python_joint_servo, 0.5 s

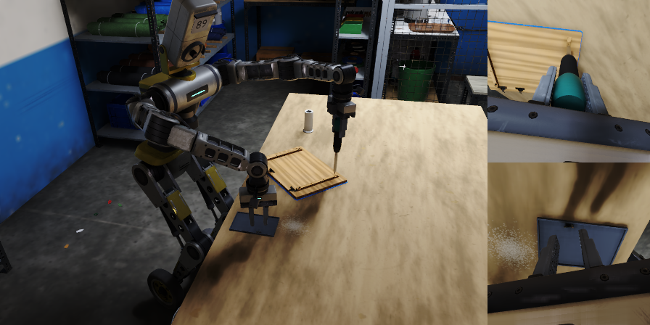R joints 104 31 -127 75 -69 65 -95, 534 -221 45, 0 1 -100, -76 -65 -1, 30. L joints 100 16 -87 41 93 -101 -98, 601 184 208, -1 -1 -100, 83 -55 0, 36. Torso joints 321. Base. Camera 1148 -1081 888, -53 68 -51, 80 59 -4
right.servo_j([1.816, 0.546, -2.216, 1.316, -1.199, 1.139, -1.659])
right.gripper.move(0.030)
left.servo_j([1.738, 0.285, -1.524, 0.715, 1.616, -1.754, -1.719])
left.gripper.move(0.036)
torso.move(0.321)
base.move(0.000, 0.000, 0.000)

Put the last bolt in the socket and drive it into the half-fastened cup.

right.servo_j([1.757, 0.559, -2.152, 1.301, -1.263, 1.163, -1.648])
left.servo_j([1.727, 0.289, -1.525, 0.725, 1.614, -1.744, -1.714])
left.gripper.move(0.026)
torso.move(0.326)
